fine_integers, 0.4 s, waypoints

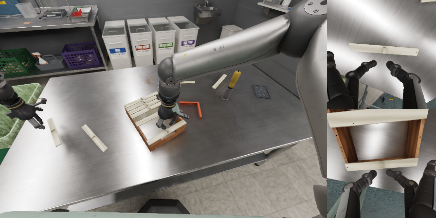R 484 -10 134, 0 -1 -100, 57 -82 1, 21, tips 0 -20 145, 23 101 130, 0 19 146, -23 102 129. L 511 663 77, 0 0 -100, -74 -67 0, 22, tips 0 20 145, 23 -102 129, 0 -19 146, -23 -102 130. Base. Camera 134 5 645, 66 1 -75, 2 -100 0
48360,-1002,13375,29921,9373,-5,2148,0,-2036,14473,2303,10126,13046,0,1883,14635,-2303,10235,12932,51147,66257,7687,-28679,12727,-48,2159,0,2049,14489,2303,-10236,12913,0,-1879,14644,-2303,-10227,12952,0,0,0

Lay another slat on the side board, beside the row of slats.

48319,-1014,13369,29925,9373,-4,2120,0,-1992,14468,2303,10234,12974,0,1895,14630,-2303,10243,12924,51582,64820,2264,-28723,12755,81,2143,0,1974,14499,2303,-10244,12904,0,-1864,14637,-2303,-10235,12977,1,-2,0
